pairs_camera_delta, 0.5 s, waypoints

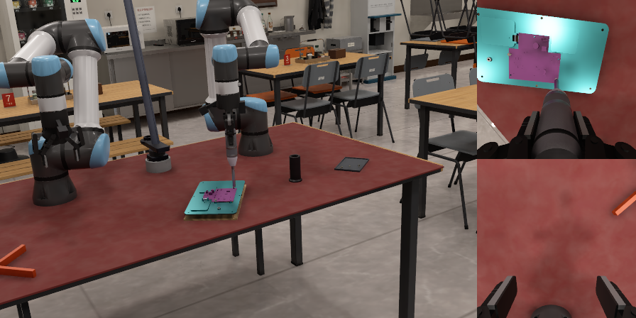R -517 1 1582, 6 95 30, -86 20 -47, 81. L -25 -68 1767, 7 95 29, -1 -29 96, 36. Camera 1427, -6 -95 -30

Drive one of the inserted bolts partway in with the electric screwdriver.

R: position x=+0 y=+0 z=+0 | L: position x=+1 y=+7 z=+3 rotation rx=-0.1 ry=+0.1 rz=-0.2 grip=-10
